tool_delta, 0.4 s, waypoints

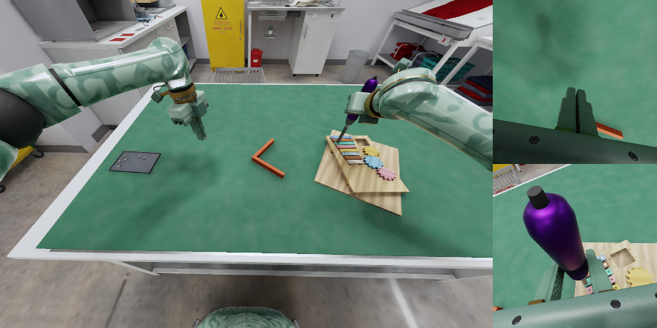R 341 284 459, 19 62 76, 97 0 -24, 31. L -145 342 411, 15 99 -6, 41 -1 91, 2. Base. Head 0 50. Camera 456, 0 76 65, 100 0 0

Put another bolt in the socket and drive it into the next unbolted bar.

R498500502500499500470 L500500500500500500498 B500500500
